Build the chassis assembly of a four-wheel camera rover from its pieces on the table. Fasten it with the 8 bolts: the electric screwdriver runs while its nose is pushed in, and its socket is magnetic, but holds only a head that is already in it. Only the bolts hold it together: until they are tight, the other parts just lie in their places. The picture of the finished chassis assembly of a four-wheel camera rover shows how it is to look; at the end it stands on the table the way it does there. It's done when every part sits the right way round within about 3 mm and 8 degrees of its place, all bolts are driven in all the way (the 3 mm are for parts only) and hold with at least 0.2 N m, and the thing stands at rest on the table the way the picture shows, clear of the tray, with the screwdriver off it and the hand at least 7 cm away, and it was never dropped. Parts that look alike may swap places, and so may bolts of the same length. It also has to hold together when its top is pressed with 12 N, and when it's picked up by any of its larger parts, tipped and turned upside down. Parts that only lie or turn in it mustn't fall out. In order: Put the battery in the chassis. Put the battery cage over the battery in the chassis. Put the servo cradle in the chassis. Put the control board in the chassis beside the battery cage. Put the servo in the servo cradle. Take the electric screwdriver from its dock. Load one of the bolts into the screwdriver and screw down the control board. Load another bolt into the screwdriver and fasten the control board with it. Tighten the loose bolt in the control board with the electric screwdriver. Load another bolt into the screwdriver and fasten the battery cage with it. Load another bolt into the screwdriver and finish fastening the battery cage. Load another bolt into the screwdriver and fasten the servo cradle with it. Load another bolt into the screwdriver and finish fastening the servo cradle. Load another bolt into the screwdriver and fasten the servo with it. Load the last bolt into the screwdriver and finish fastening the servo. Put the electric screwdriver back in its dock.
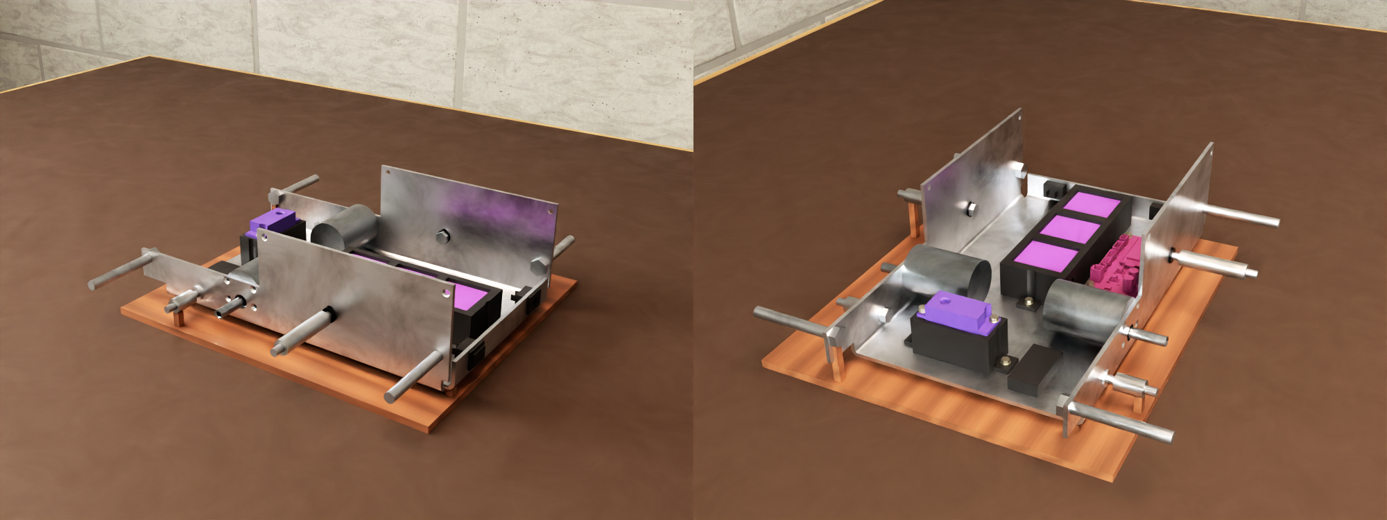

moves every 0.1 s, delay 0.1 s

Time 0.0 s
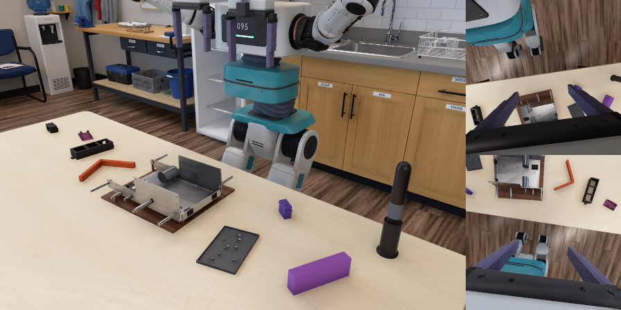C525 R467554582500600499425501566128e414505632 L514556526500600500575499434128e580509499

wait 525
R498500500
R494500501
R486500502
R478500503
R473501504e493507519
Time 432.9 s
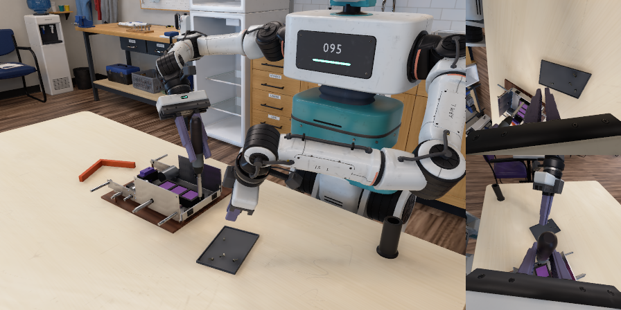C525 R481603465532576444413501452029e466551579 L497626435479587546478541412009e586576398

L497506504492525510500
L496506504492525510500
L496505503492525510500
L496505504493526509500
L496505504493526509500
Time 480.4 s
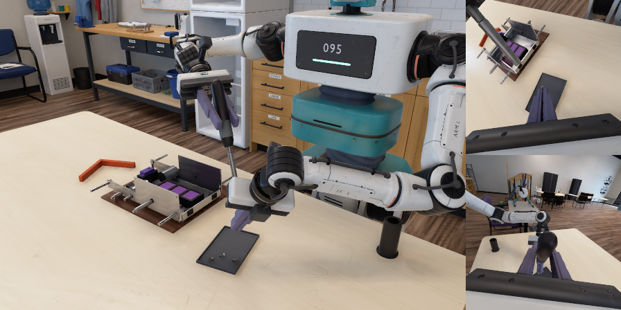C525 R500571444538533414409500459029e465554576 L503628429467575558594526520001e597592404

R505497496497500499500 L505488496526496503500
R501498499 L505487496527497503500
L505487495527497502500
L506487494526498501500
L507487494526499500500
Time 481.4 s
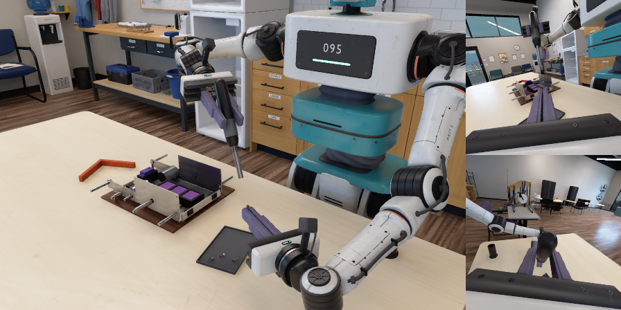C525 R501570442539531413409500459029e465555576 L509615423460501592592500540001e589593409

L501497500503500500500
hold
L500501500500500500500
hold
L500500500
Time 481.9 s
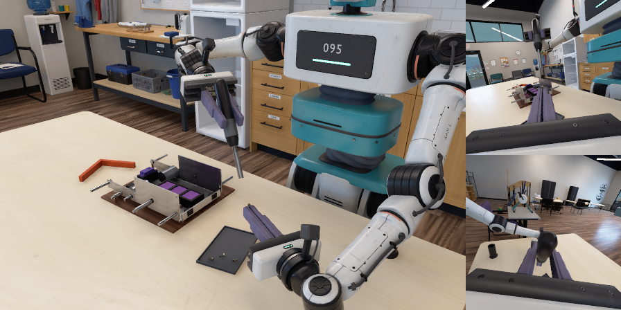C525 R501570442539531413409500459029e465555576 L509615423461498592592499539001e588592409

hold
hold
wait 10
R500500500
R501504497502497501500 L500501502498501499500
R501509494506495503500 L500502503494503497500
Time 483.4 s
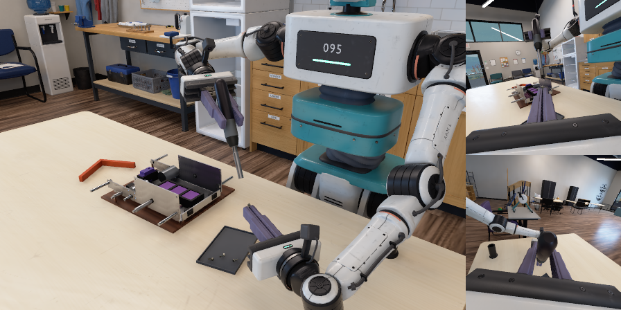C525 R501571442540532414409500458029e464556574 L509615424461499592592499539001e588592409

R502512490509492504500 L500504505490505495500
R503514488510491505500 L500505507486506493500
R503513490509492505500 L499506508482508491500
R502509493507494504500 L498507507480509490500
R500504497 L497507506479509489500e489481491
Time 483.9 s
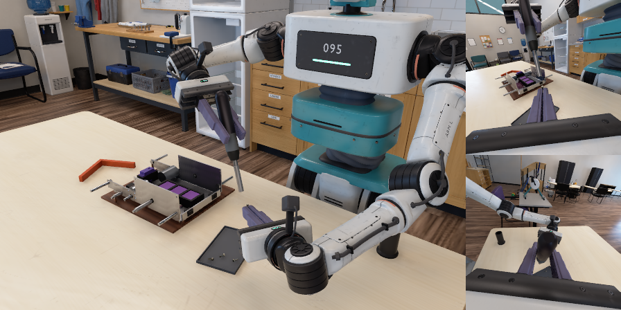C525 R502578437548549427416501445029e460562559 L509617427475530592596495527001e587588406

L497506505479509489500
R500500501500500500500 L497504504480508490500
L497503504482507492500
L497500503486505494500
L498496503491504496500
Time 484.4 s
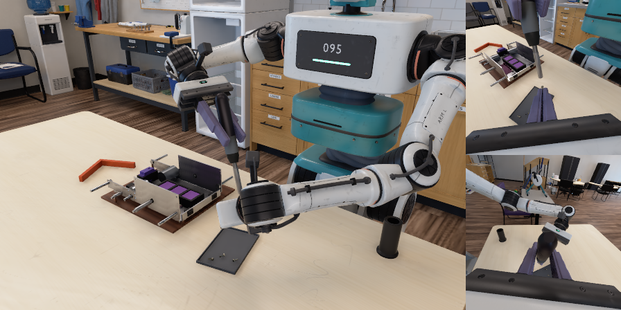C525 R502578437549550428417501444029e459563558 L507619429495563578598486517001e579579404

L499492503496502498500
L499491503
L499493502
L499496502
hold
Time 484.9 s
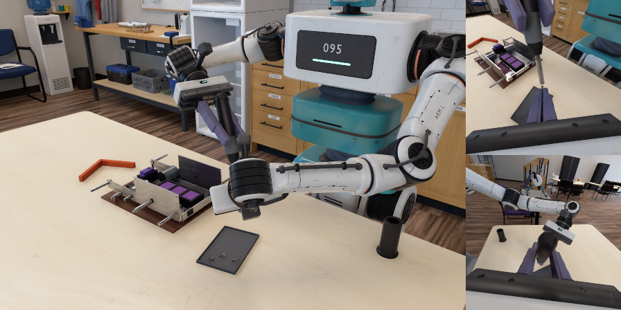C525 R502578437549549428417501444029e459563558 L507616430498566575598485516001e578577404

L500499500
hold
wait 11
L500499500
L500498500
L501497500
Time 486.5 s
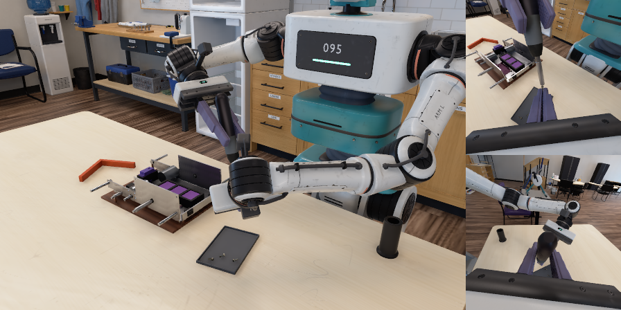C525 R502578437549549428417501444029e459563558 L507615430498566576598485516001e578577404

L501497500
L500497501
L500496501
L500496500
L500497500
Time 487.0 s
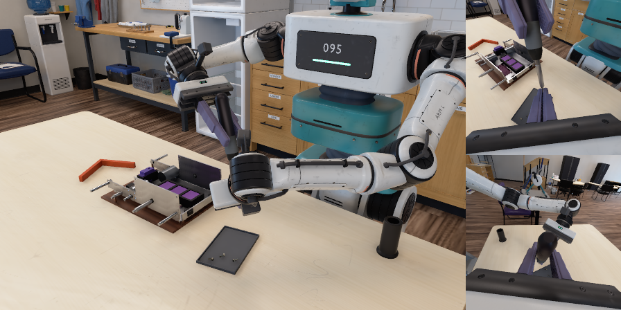C525 R502578437549549428417501444029e459563558 L507613430498566575598485516001e578577404

L500498501
L500498501
R500499500 L500498500
hold
hold
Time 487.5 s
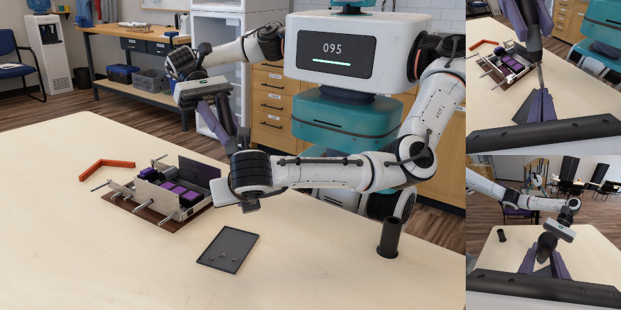C525 R502578437549549428417501444029e459563558 L507613430498566575598485516001e578576404

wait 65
L500499501500500500514
L500500501500500500508
hold
hold
hold
hold
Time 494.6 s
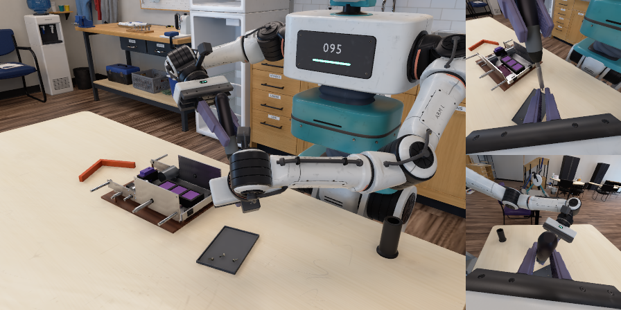C525 R502578437549550428417501444029e459563558 L507612430498566575598485516009e578576404

hold
L500500498
L500501496
R497500503 L500502493499502502503
R493500508501500500500 L500504491498504504503
R485500515502501501500e502489517 L498505492496507508503
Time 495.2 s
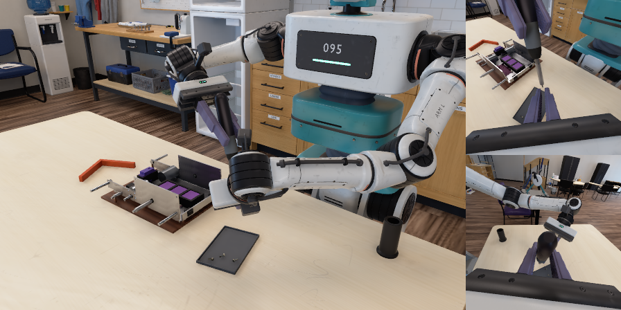C525 R500579439549550428417501445029e460562560 L506614427498567574599489512012e577575404

R478501523503502502500 L496506493493510513496
R472501532504503502500 L494507495492513516500
R468501539505504502500 L493508496491515518500
R467501542505504503500 L491508498490516519504
R470501542505503503500 L491508498490517518500
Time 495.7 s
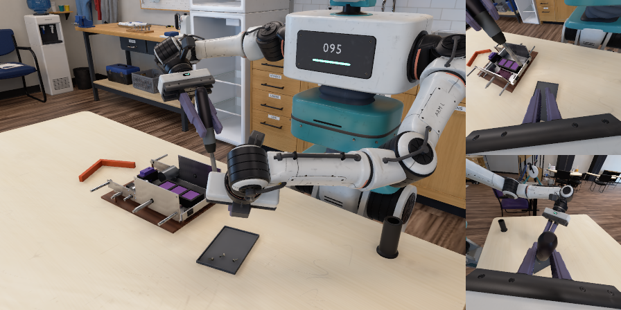C525 R484579458541558430413502450029e465550578 L502618424494577563596521484006e577575403

R470502541505503502500 L491508498489518517500
R469502540506504502500 L491508498489518517500
R468502540506504503500 L492508498489519516500
R469501540505504503500 L492508497489519515500
R469501541505504502500 L491507498489519515500
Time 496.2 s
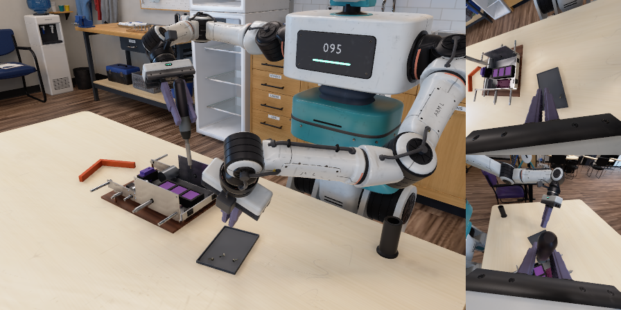C525 R467580480534566433410502457029e476534593 L497623423489586550574540446006e577575404

R468503541505504502500e518483515 L491507498488520514500
R467504540505504503500 L492507497488521513500
R466504539505505503500 L491507497488521513500
R468506537505505503500 L491507497488521512500
R471508535505504502500 L491507497488521511500
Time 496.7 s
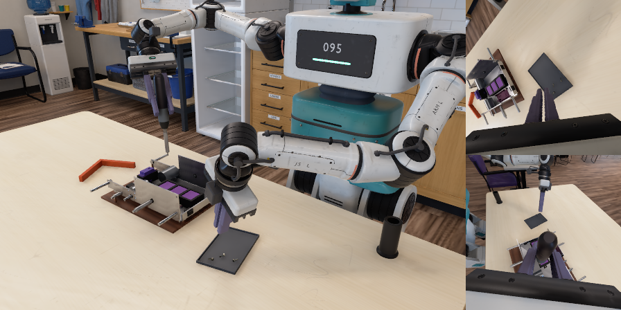C525 R451583499526572436407501464029e484527599 L492626421485592536540539417006e577575404

R477513529504503502500 L491507498487521510500e498496498
R483517522503502502500 L492507498487521509500
R489522514 L492507497487522508500
R494526507 L491507497487522508500
R498528503501501500500 L491508498487522507500
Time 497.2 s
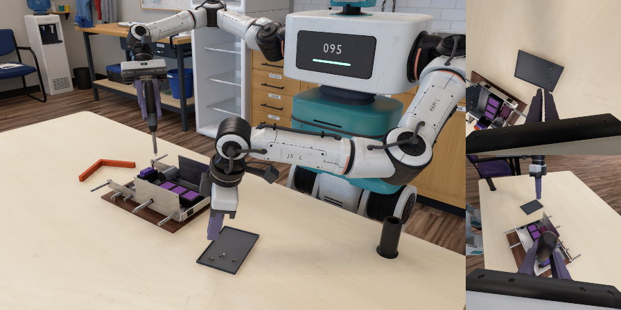C525 R442595510522576438405501467029e485527599 L486630420480596519491517402006e575573404

R500526502 L492508498487521506500
R500519502 L493509498489518505500
R500511501 L495513499492514503500
R500504500 L497516500495508502500
R501501500 L499517500497504501500
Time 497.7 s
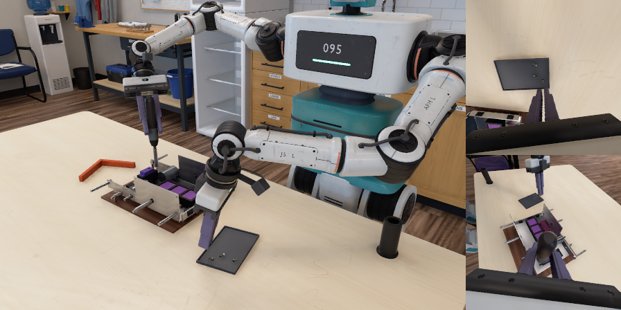C525 R442603510522576439405501468029e483529598 L483636420477597509466501406006e574574406

L500514500
L500509499
L500505499
L501502500
hold
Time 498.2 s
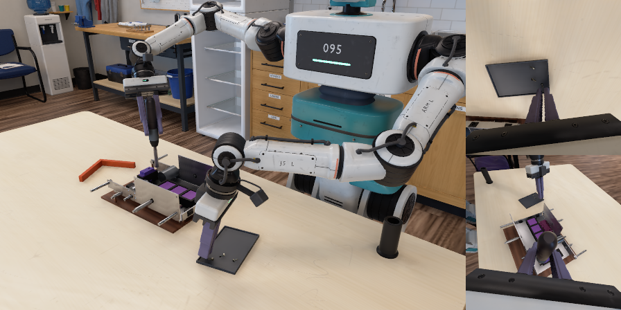C525 R443603510522576439405501468029e483529598 L483640420477597509464500407006e574576407

hold
hold
hold
hold
hold
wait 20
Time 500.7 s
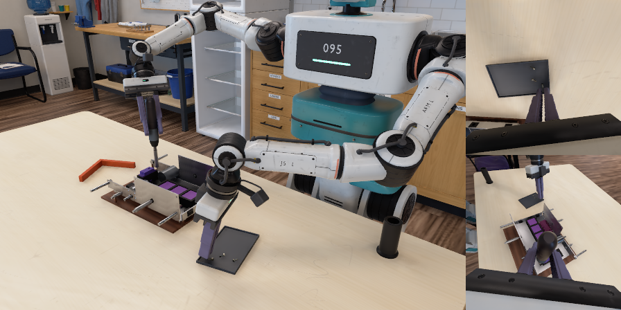C525 R442603510522576439405501468029e483529598 L483640420477597508465500406006e574576407

hold
hold
hold
hold
hold
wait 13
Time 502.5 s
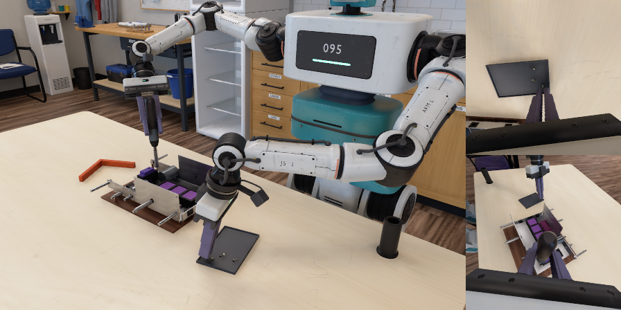C525 R442603510522576439405501468029e483529598 L483640420477597508465500406006e574576407

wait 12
R499499500 L500501500
L500503500
R499501500 L500505500
R499502499 L500505500
R499506499 L500505500
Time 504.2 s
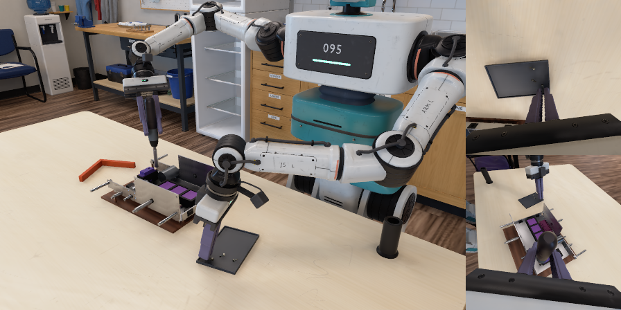C525 R442603510522576439405501468029e483529598 L483642420477597509465500406006e574576407

R499509500 L500504499
R499509500
R499506499
R500503499
R500502500
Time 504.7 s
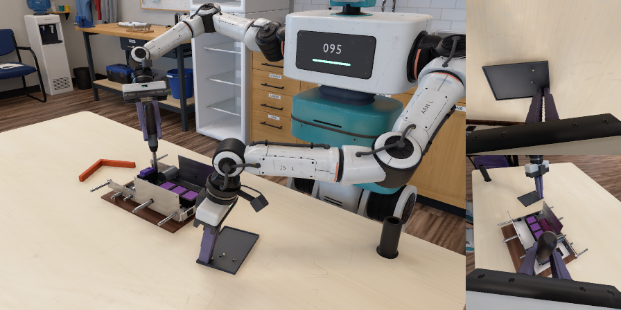C525 R442607510522576439405501468029e482530597 L483643420477597509465500406006e574577407

R500502501
hold
R500501500
hold
L500500500500500500494
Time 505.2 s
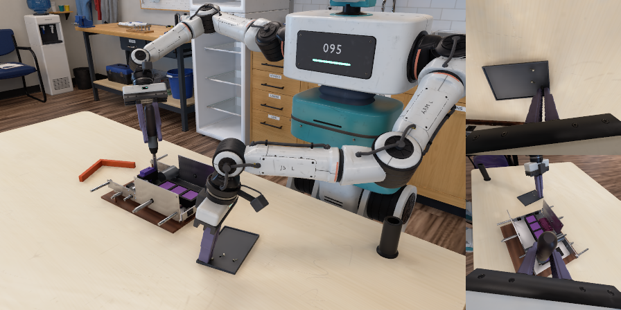C525 R441609510522576439405501468029e481531597 L483643420477597508465500406006e574577407

hold
hold
hold
hold
hold
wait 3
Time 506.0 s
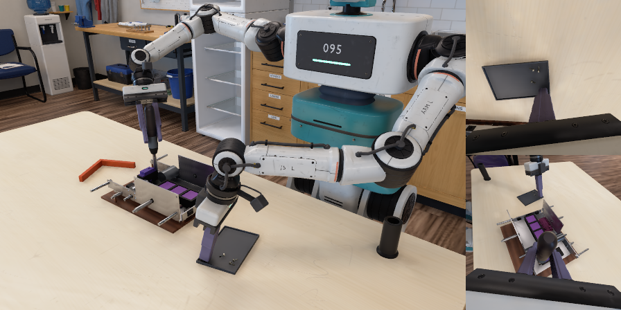C525 R442609510522576439405501468029e481531597 L483643420477597509465500406000e574577407

hold
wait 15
R500500500
R500501500
R500502500
hold
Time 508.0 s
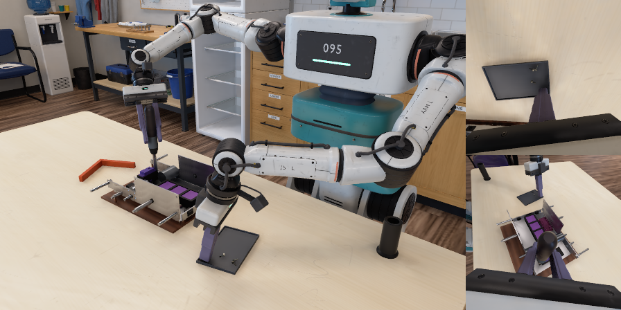C525 R442609510522576439405501468029e481531597 L483643420477597508465500406000e574577407

hold
R501500501
hold
hold
R500500500
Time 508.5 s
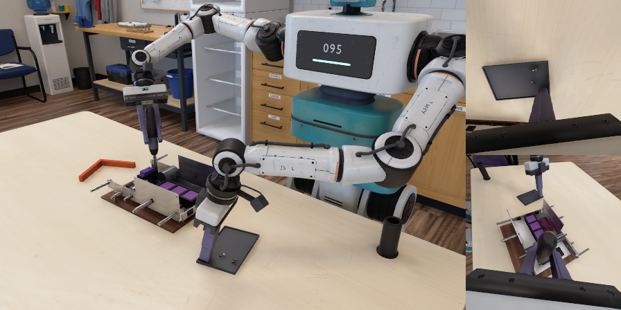C525 R442609510521576438405501468029e481531597 L483643420477597508465500406000e574577407

hold
hold
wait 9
L501500500500500500514
R500501501 L501500500500500500508
R500503501
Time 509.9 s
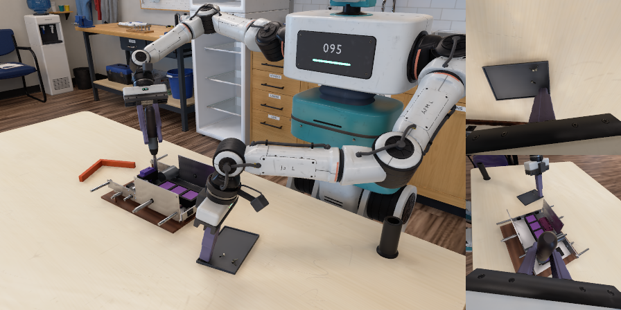C525 R442609510521576438405501468029e481531597 L483643420477597508465500406000e574577407

R500505501
R500507500
R500507500
R500507500
L499500500
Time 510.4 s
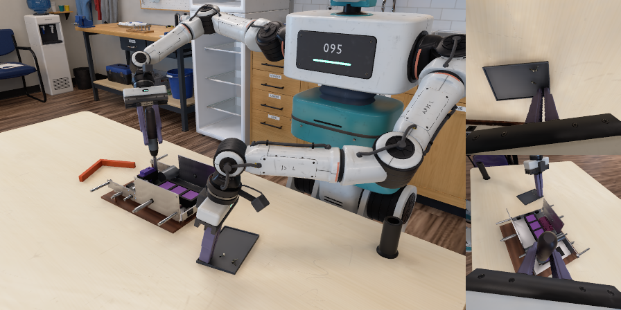C525 R442610510522576438405501468029e481531597 L483643420477597508465500406006e574577407

hold
L499497500
L499493500
L499488500
L500485500
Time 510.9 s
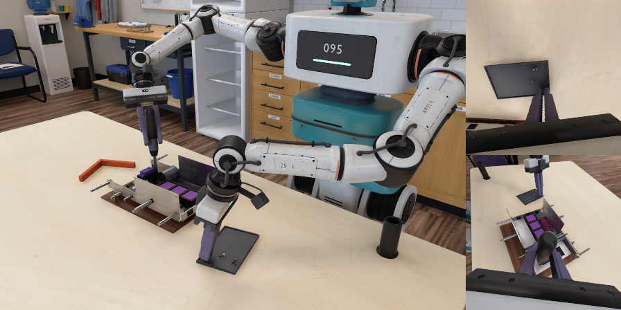C525 R442611510522576439405501468029e481531597 L483639420477597508465500406006e574576407

L500485499
R500506501 L499486500
L499489500
L499492500
L499497500
